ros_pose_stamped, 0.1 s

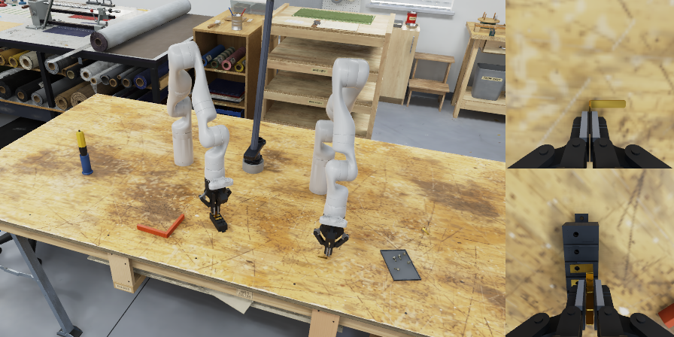R 440 -10 74, 0 0 -100, 70 -72 0, 7. L 469 437 28, 14 1 -99, 7 -100 0, 1. Camera 1671 512 1078, -81 -25 -53, -31 95 3
right_pose: {position: {x: 0.4402, y: -0.0103, z: 0.0738}, orientation: {x: 0.927, y: 0.376, z: -0.001, w: 0.002}}
right_gripper: {position: 0.0067}
left_pose: {position: {x: 0.4693, y: 0.4374, z: 0.0280}, orientation: {x: -0.997, y: -0.036, z: -0.070, w: 0.002}}
left_gripper: {position: 0.0006}

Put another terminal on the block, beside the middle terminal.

right_pose: {position: {x: 0.4389, y: -0.0098, z: 0.0728}, orientation: {x: 0.926, y: 0.376, z: -0.001, w: 0.001}}
right_gripper: {position: 0.0218}
left_pose: {position: {x: 0.4693, y: 0.4374, z: 0.0278}, orientation: {x: -0.997, y: -0.036, z: -0.070, w: 0.003}}
left_gripper: {position: 0.0000}
